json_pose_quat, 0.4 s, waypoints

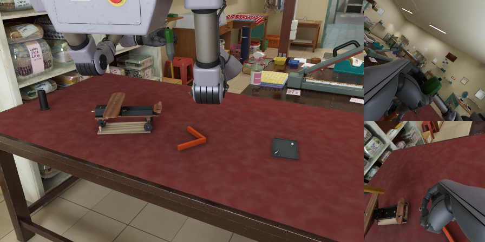R 462 -112 921, -36 79 -50, 86 7 -50, 0, tips 15 39 108, 21 51 109, 5 44 68, -12 41 61, -27 39 55. L 461 -23 1160, -71 -70 -11, -67 72 -20, 27, tips 15 -25 124, 22 -67 126, 5 -67 125, -13 -67 121, -31 -61 110. Base. Camera -766 -344 1391, 88 19 -43, 21 -98 -1
{"right": {"position": [0.462, -0.112, 0.921], "rotation": [0.482, -0.669, -0.551, -0.129], "gripper": 0.000, "thumb": [0.015, 0.039, 0.108], "index": [0.021, 0.051, 0.109], "middle": [0.005, 0.044, 0.068], "ring": [-0.012, 0.041, 0.061], "little": [-0.027, 0.039, 0.055]}, "left": {"position": [0.461, -0.023, 1.160], "rotation": [0.589, 0.211, -0.715, 0.312], "gripper": 0.027, "thumb": [0.015, -0.025, 0.124], "index": [0.022, -0.067, 0.126], "middle": [0.005, -0.067, 0.125], "ring": [-0.013, -0.067, 0.121], "little": [-0.031, -0.061, 0.110]}, "base": [0.000, 0.000, 0.000]}

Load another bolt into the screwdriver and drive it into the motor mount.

{"right": {"position": [0.486, -0.042, 0.946], "rotation": [0.504, -0.500, -0.691, -0.134], "thumb": [0.016, 0.042, 0.107], "index": [0.021, 0.047, 0.106], "middle": [0.005, 0.044, 0.067]}, "left": {"rotation": [0.588, 0.211, -0.715, 0.312], "gripper": 0.012, "thumb": [0.020, -0.058, 0.112], "index": [0.021, -0.048, 0.120], "middle": [0.005, -0.057, 0.122], "ring": [-0.015, -0.064, 0.121]}}
